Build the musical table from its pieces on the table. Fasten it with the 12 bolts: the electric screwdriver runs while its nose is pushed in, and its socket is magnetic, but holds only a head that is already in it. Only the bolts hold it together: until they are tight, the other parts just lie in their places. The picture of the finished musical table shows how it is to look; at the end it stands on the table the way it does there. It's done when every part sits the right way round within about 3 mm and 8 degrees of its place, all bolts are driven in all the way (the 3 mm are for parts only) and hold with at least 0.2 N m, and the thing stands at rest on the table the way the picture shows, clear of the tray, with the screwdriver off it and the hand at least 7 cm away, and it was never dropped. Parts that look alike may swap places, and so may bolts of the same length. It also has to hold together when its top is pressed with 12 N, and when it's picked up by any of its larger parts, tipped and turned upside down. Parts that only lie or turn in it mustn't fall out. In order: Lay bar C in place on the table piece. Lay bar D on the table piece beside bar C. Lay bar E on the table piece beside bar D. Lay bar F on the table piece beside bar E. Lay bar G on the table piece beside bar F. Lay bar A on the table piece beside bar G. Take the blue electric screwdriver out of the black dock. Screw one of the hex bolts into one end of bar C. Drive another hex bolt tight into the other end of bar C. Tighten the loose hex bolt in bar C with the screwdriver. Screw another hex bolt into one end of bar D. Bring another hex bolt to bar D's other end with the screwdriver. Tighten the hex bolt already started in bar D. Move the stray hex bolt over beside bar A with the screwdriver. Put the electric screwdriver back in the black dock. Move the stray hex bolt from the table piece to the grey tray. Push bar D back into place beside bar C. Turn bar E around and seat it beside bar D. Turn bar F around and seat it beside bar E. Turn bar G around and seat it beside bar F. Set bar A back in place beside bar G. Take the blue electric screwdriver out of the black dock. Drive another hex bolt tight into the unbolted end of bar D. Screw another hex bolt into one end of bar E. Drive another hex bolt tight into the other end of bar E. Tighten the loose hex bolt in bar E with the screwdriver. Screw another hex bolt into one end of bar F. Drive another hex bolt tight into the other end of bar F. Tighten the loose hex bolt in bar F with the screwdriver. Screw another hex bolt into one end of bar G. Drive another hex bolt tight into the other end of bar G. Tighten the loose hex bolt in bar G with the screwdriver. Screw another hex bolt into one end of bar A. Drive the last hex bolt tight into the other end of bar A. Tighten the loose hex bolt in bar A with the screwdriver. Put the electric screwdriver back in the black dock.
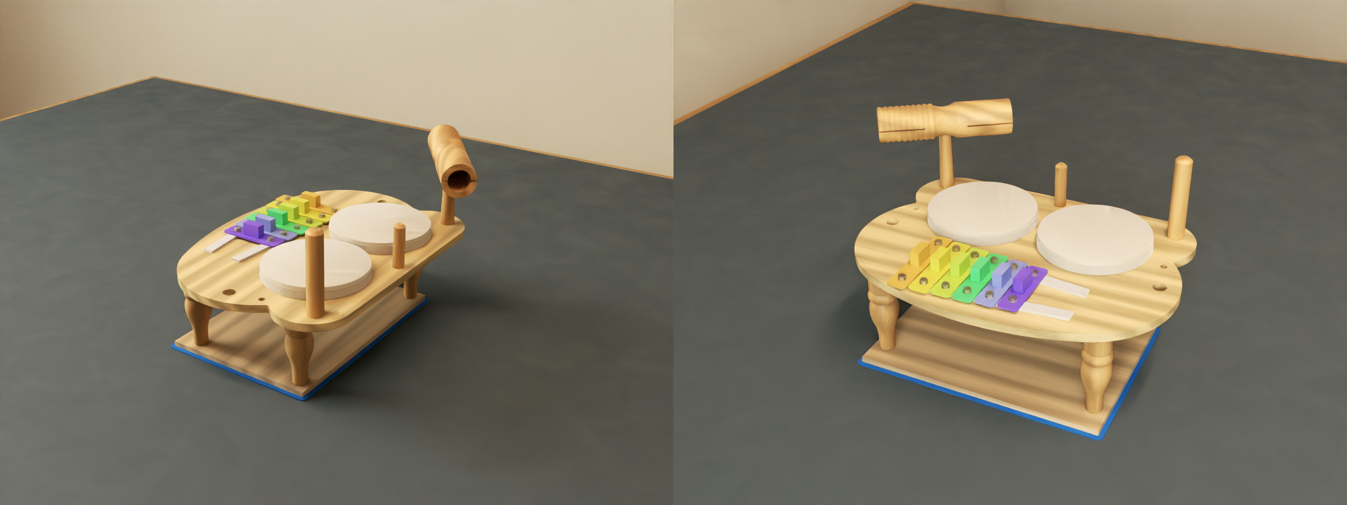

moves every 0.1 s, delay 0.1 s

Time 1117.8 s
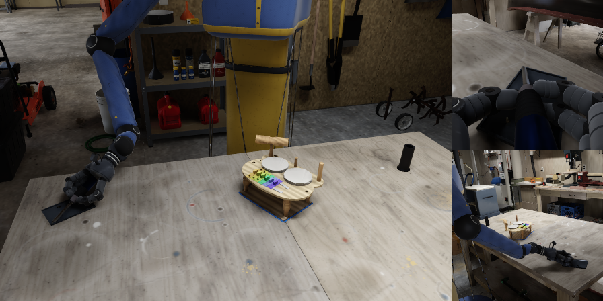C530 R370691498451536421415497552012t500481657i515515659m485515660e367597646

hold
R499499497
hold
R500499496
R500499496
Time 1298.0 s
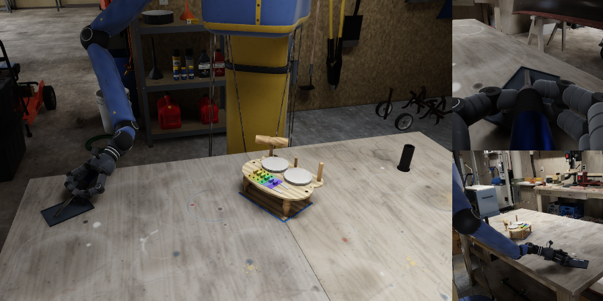C530 R371688502454534418413499548010t500482657i515515659m485514659e362590646

hold
hold
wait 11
R502492501
R503481500
R510473501502498500500
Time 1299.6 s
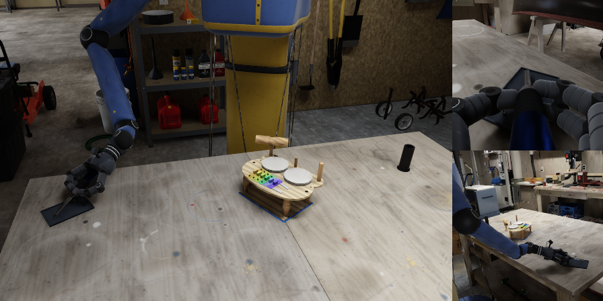C530 R371686502454534418413499549010t500482657i515515659m485514659e362589647

R521471504504493499500e481476508
R531472507506488498500
R538474509508484497500
R542477507511481497500e474462510
R543477503513478498500
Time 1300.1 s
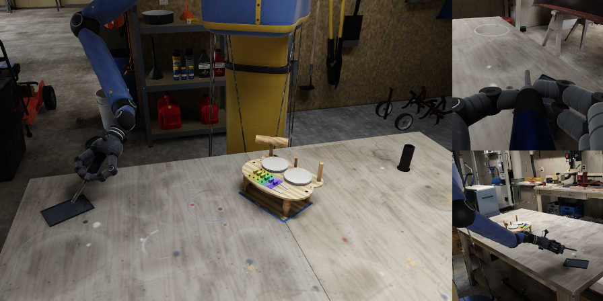C530 R388672505474546415404497528010t500482657i515515659m485514659e350573653

R540479501513476498500
R539480501514476499500e481461496
R537482500515476500500
R537482498515476501500
R536483497514476502500e493476475
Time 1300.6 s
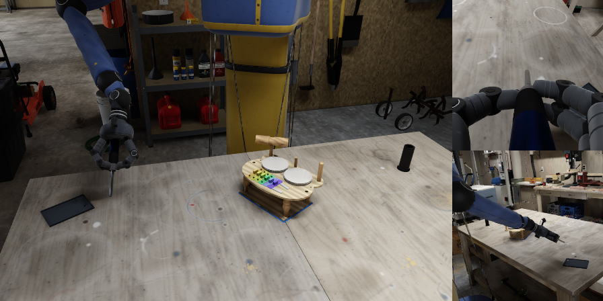C530 R408664505505564423401495489010t500482657i515515659m485514659e342559651

R536483495514476503500
R537482492514476504500
R539481491514477506500
R540483492513477507500e511487445
R540483491513477508500
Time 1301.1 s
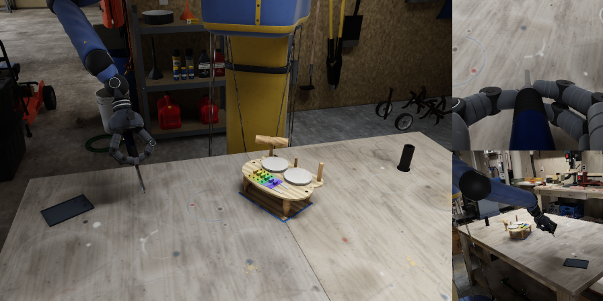C530 R428656502527580447415494447010t500482657i515515659m485514659e342550634

R540483490512477509500
R543484491511477510500e525487433
R546484490510477511500
R549485490509477511500e538485427
R551486491508477512500
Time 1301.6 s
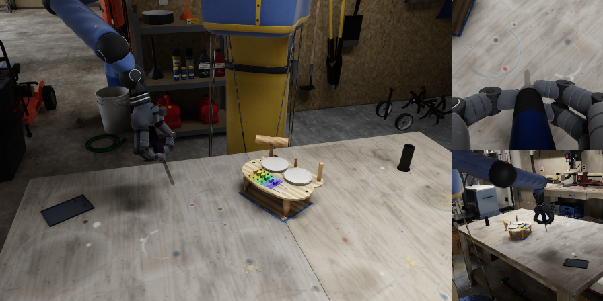C530 R450649498529593475446495416010t500482657i515515659m485514659e353544600

R551486493507478512500
R552488495506479512500t500514491e550485437
R551490497504480512500
R553491498503480512500e556483444
R553494502502481511500e559471445
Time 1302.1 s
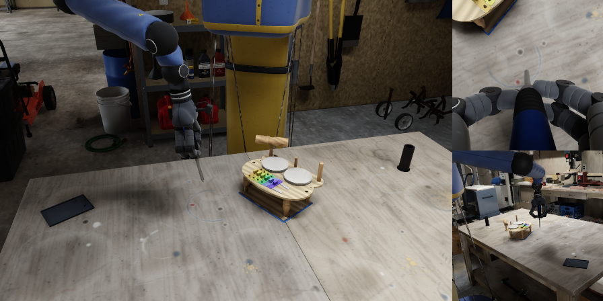C530 R477644495515599493484496401010t500482657i515515659m485514659e377536566

R553493504501482511500e560467450
R552491505500482510500e563464455
R551492505500483509500e561471462
R552491504500483507500e561472467
R550492505500484504500e556474474
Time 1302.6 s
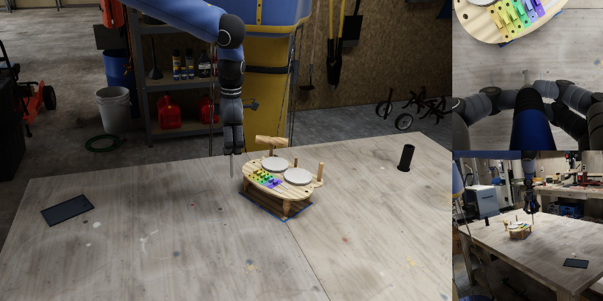C530 R505641497498600496519497402010t500482657i515515659m485513659e410519541

R550489502500485502500
R546493503500487500500e540494487
R540499504500490500500
R528505503500493500500
R515512502500496499500
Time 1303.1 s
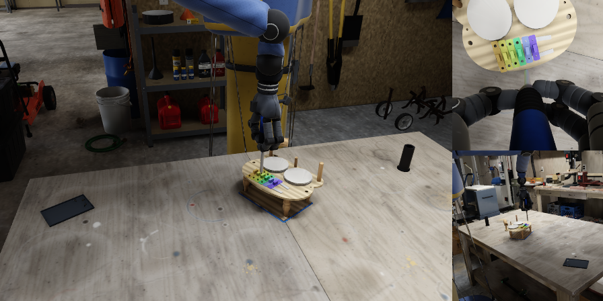C530 R528639498496600496542498409010t500482657i515515659m485513659e435512531

R505511501
R501504500
hold
hold
hold
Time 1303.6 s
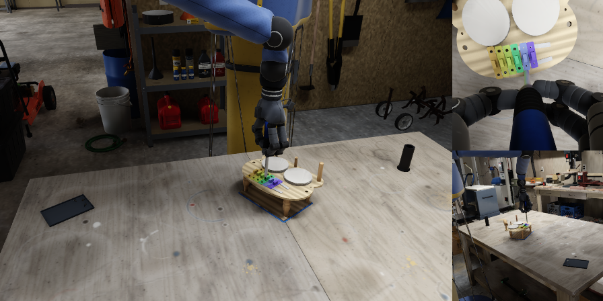C530 R530643498497600496544497410010t500482657i515515659m485513659e438515530

hold
hold
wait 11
R502500501
R502502502
R503504502
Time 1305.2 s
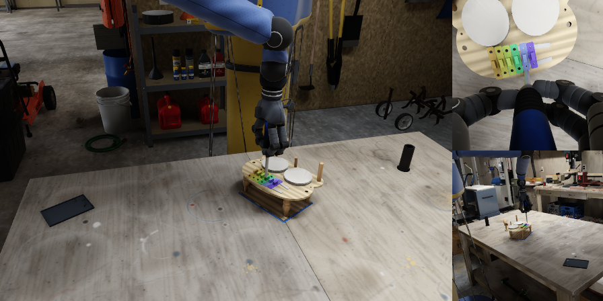C530 R531644498497600496544497410010t500482657i515515659m485513659e438516530

R503504501
R503504501
R502504502
R501504502
R501503501
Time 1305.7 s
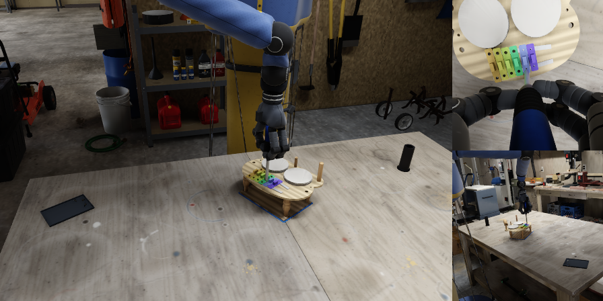C530 R531647499497600496544497410010t500482657i515515659m485513659e439518530

R501503501e504501499
R501503501
R501502501
R500501501
R500500501
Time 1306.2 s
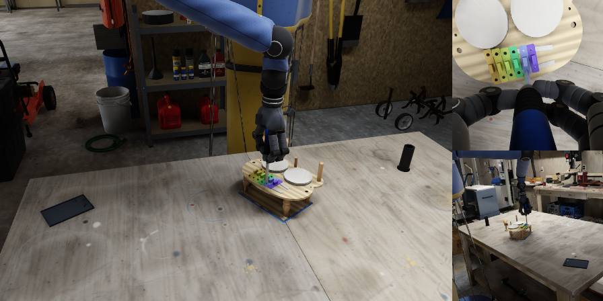C530 R531650499497600496544497410010t500482657i515515659m485513659e440519530

R501498501
hold
hold
hold
hold
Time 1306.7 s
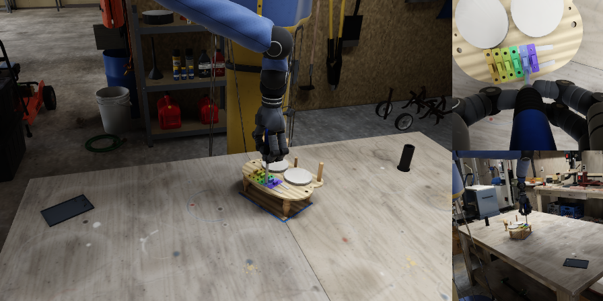C530 R531650499497600496544497410010t500482657i515515659m485513659e439519530

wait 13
R502499500
R503500500
R502500501
R501500502
hold
R501499502
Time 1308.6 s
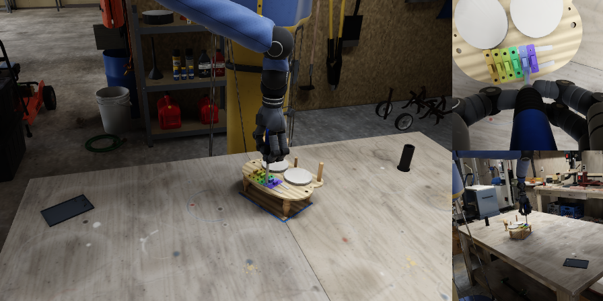C530 R531650499497600495544497410010t500482657i515515659m485513659e440519530

R500499501
hold
R500498500
R501499500
hold
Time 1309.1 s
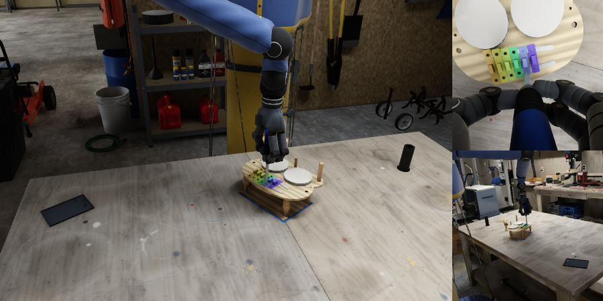C530 R531650499497600496544497410010t500482657i515515659m485513659e439519530

R502499500
R502499501
hold
hold
hold
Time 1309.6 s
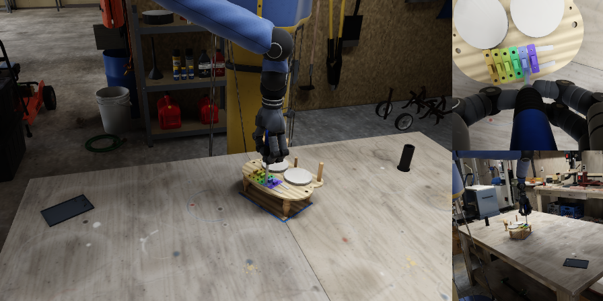C530 R531651499497600496544497410010t500482657i515515659m485513659e440520530

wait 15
R502499501
R501500501
R501502501
R501503501
R501504500
R502504500
hold
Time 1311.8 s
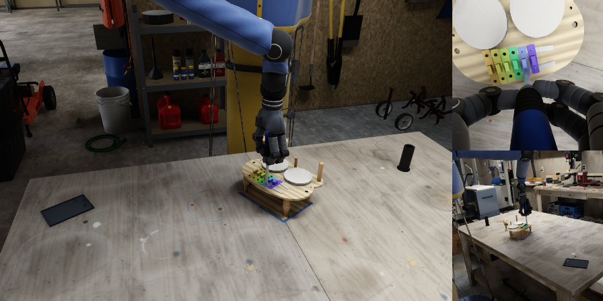C530 R531651499497600496544497410010t500482656i515515659m485513659e440520530

R502502502
Rm500490495
R501502502
R500502502
hold
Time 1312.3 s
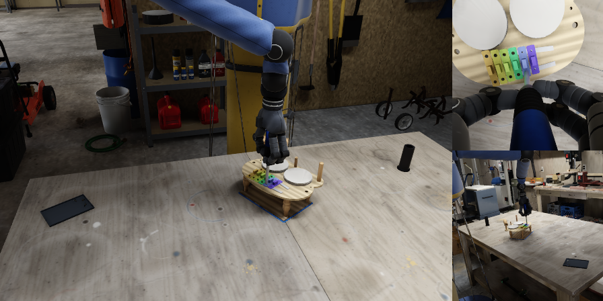C530 R531652499497600496544497410010t500482656i515515659m485513659e440521530

R500502501
R500502500
hold
R501502500
hold
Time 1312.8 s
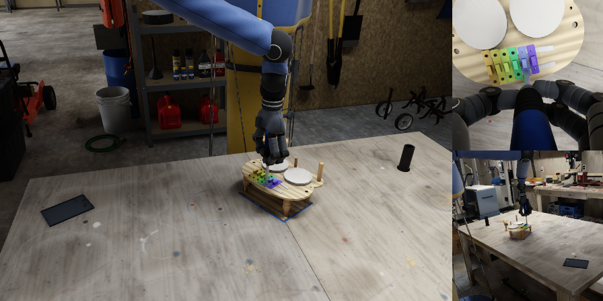C530 R531652499498600496544497410010t500482656i515515659m485513659e440521531

R502502501
hold
hold
hold
hold
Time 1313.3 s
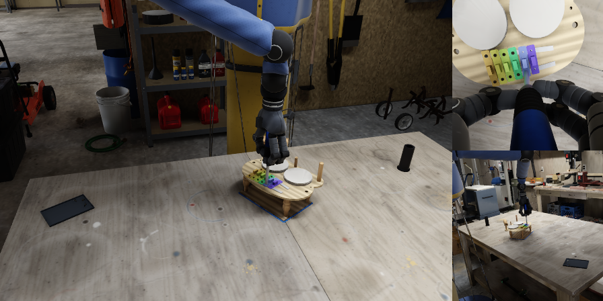C530 R531652499497600496544498410010t500482656i515515659m485513659e440521531

hold
hold
Ri500487493
hold
hold
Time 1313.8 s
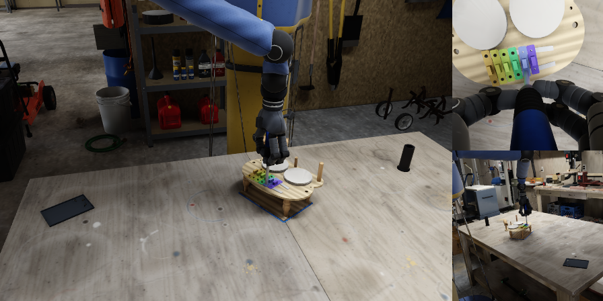C530 R532652499497600496544498410010t500482656i515515659m485513659e440521530

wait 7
R501501501
R501500501
R501499501
R501498502
R501497501
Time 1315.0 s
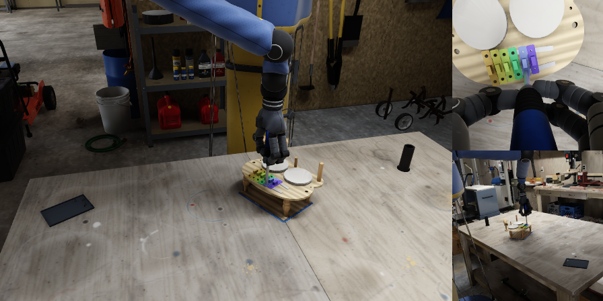C530 R531651499497600496544498410010t500482657i515515659m485513659e440521530

R501496501
R501495501
R501494501i500486493
R501495501
R501497501
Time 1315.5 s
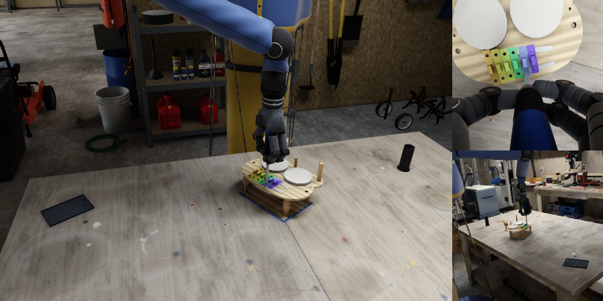C530 R531650499497600496544497410010t500482657i515515659m485513659e440520530

hold
hold
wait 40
R501497501
R498489501
R494479500
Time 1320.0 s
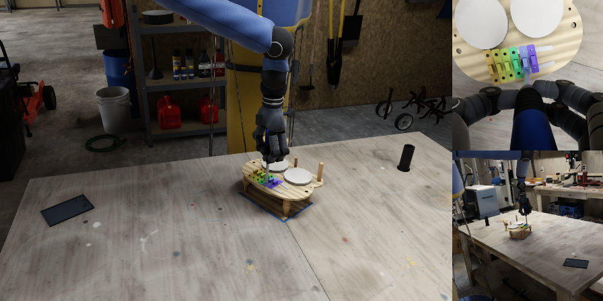C530 R531649499497600496544497410010t500482657i515515659m485513659e440520530

R481480499500502500500e482485503
R467487499500503500500
R457495500500505500500
R451500504500506500500
R449503504500507500500e457499515
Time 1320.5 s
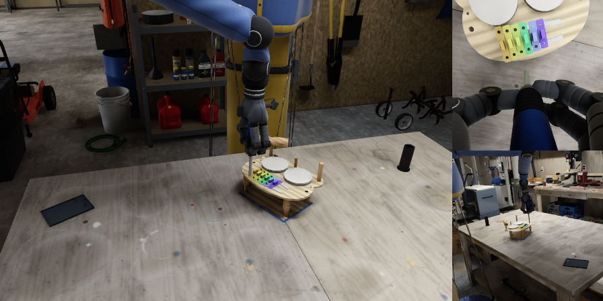C530 R512643499497600495537497407010t500482657i515515659m485513659e421514535

R449504503500507501500
R449504503500508501500
R447505501500508500500e459502521
R449507501500508500500
R451506500500509500500
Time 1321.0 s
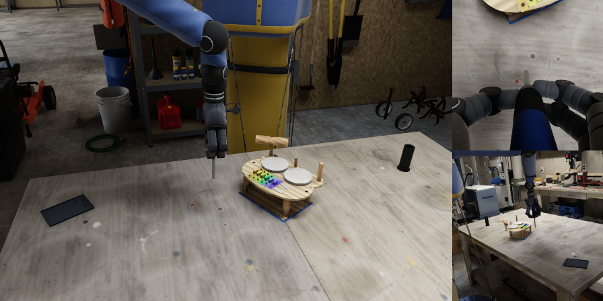C530 R485647499496600495525496403010t500482657i515515659m485513659e403514544

R452506502500510500500e467502521
R451504502500510501500
R451505503500510501500
R451506503500510500500e468503525
R451506503500510500500
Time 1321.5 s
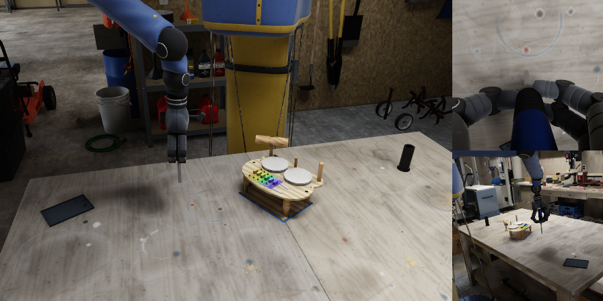C530 R457651500495600496506497400010t500482657i515515659m485513659e384515556

R451506503499510500500e472502524
R451505503499510500500
R451503502500510500500
R451503501500510500500e479501523
R452505503500509501500
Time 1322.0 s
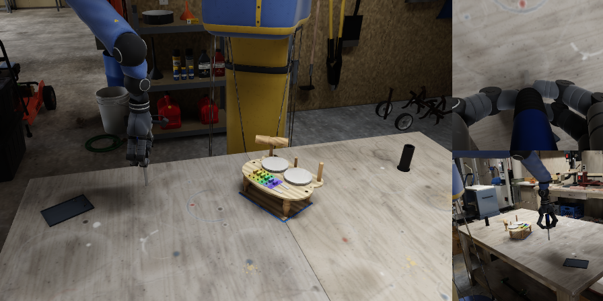C530 R430655501496600497487497401010t500482657i515515659m485513659e368516570

R451504502499509501500
R448504501499509500500t500514492e482503522
R447502499499508500500
R447502498500507500500
R450504501500507500500e488502515
